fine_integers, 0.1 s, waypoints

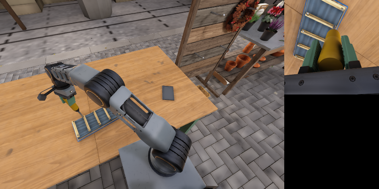R 509 378 227, -19 18 -96, 70 72 0, 36. Base. Camera 9 138 773, 56 -23 -79, -38 -92 0
50916,37830,22748,-10883,-26761,-1465,3588,0,0,0

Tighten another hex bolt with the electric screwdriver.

50896,37773,22389,-10805,-26779,-1503,2590,0,0,0
